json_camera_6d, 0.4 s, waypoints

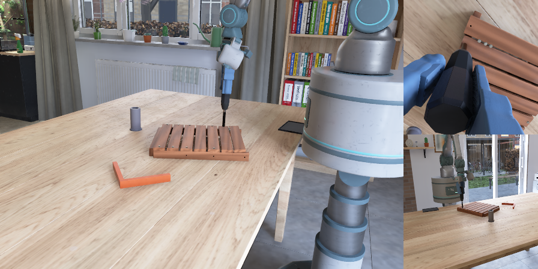R 88 -158 1205, -8 95 31, 11 31 -94, 29. Base. Camera 405, 3 -95 -32
{"arm": {"position": [0.088, -0.158, 1.205], "rotation": [0.991, 0.039, 0.128, 0.110, 0.313, -0.944], "gripper": 0.029}, "base": [0.000, 0.000, 0.000]}

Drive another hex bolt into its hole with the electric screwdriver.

{"arm": {"position": [0.080, -0.163, 1.207], "rotation": [0.993, -0.002, 0.121, 0.116, 0.288, -0.951], "gripper": 0.000}, "base": [0.000, 0.000, 0.000]}
